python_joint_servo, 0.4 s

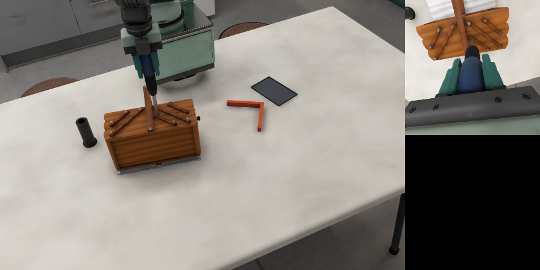R joints 14 15 -10 115 3 50 -12, 377 -183 323, 1 0 -100, 22 98 0, 34. Camera 1240 -337 920, -67 22 -70, 39 92 -8
arm.servo_j([0.240, 0.264, -0.170, 1.999, 0.055, 0.872, -0.217])
arm.gripper.move(0.034)

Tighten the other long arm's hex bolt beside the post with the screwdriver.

arm.servo_j([0.235, 0.249, -0.172, 1.997, 0.048, 0.881, -0.210])
arm.gripper.move(0.001)
